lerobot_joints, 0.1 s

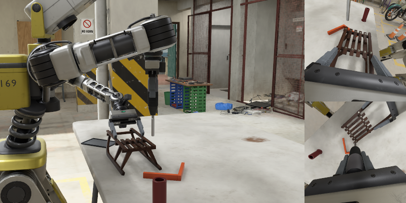R joints 108 21 -93 99 -73 90 -81, 402 -32 286, 0 1 -100, 38 93 1, 37. L joints 53 66 -84 115 -55 34 -76, 347 104 107, 3 -85 -52, -100 -3 0, 103. Torso joints 404. Base. Camera 22 -1134 447, 32 93 -16, 95 -32 0
{"right_j1.pos": 107.8, "right_j2.pos": 21.2, "right_j3.pos": -93.0, "right_j4.pos": 99.0, "right_j5.pos": -72.9, "right_j6.pos": 90.3, "right_j7.pos": -80.5, "right_grip.pos": 34, "left_j1.pos": 53.4, "left_j2.pos": 65.9, "left_j3.pos": -84.5, "left_j4.pos": 115.2, "left_j5.pos": -55.3, "left_j6.pos": 34.3, "left_j7.pos": -76.5, "left_grip.pos": 94, "t1.pos": 403.9, "forward.pos": 0.0, "left.pos": 0.0, "turn_left.pos": 0.0}

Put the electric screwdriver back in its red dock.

{"right_j1.pos": 111.7, "right_j2.pos": 28.5, "right_j3.pos": -92.5, "right_j4.pos": 104.3, "right_j5.pos": -69.5, "right_j6.pos": 92.3, "right_j7.pos": -77.8, "right_grip.pos": 25, "left_j1.pos": 56.4, "left_j2.pos": 67.3, "left_j3.pos": -85.0, "left_j4.pos": 117.7, "left_j5.pos": -57.7, "left_j6.pos": 35.2, "left_j7.pos": -71.5, "left_grip.pos": 94, "t1.pos": 400.9, "forward.pos": 0.0, "left.pos": 0.0, "turn_left.pos": 0.0}
